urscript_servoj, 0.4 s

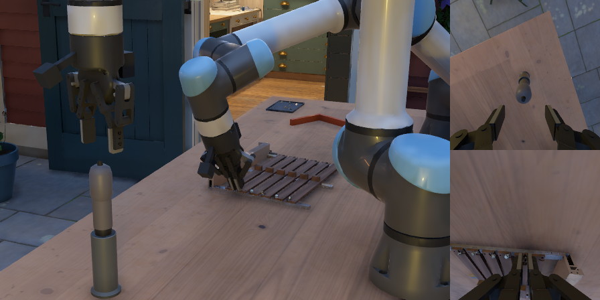R joints 49 56 50 82 100 147, 468 184 39, -15 -41 -90, 99 -14 -10, 6. L joints -42 1 103 104 90 25, 511 643 256, 0 0 -100, 92 -39 0, 63. Camera 13 1418 513, 35 -89 -29, -93 -37 1
servoj([0.8494, 0.9742, 0.8708, 1.4250, 1.7402, 2.5732]) # right
rq_move(238) # right
servoj([-0.7309, 0.0145, 1.7932, 1.8079, 1.5672, 0.4376]) # left
rq_move(68) # left

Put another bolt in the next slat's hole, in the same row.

servoj([0.8496, 0.9771, 0.8747, 1.4314, 1.7400, 2.5734]) # right
rq_move(255) # right
